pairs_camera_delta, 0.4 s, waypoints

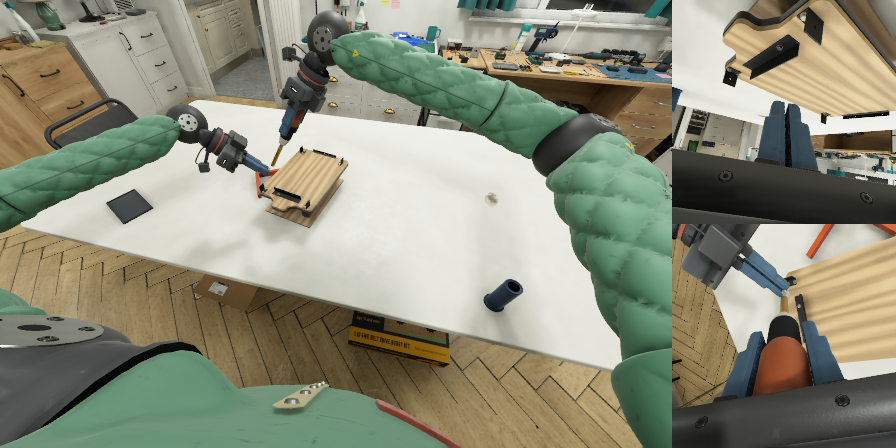R -118 -241 612, -50 60 63, 41 -47 78, 34. L -207 -157 703, 71 39 58, -10 -76 64, 2. Camera 606, 0 -65 -76

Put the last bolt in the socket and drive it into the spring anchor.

R: position x=-9 y=+1 z=+6 grip=-34 | L: position x=+0 y=+0 z=+0 grip=-2
